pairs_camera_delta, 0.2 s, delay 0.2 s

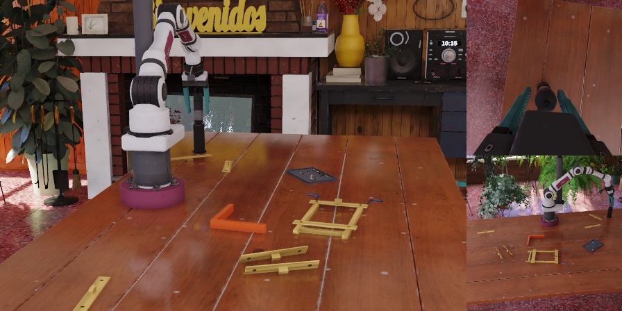R -122 -158 2284, 6 86 51, 99 2 -16, 55. Camera 514, -1 -97 -23

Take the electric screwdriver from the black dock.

position x=+0 y=+2 z=+1 rotation rx=+0.1 ry=+0.0 rz=+0.0 grip=-40
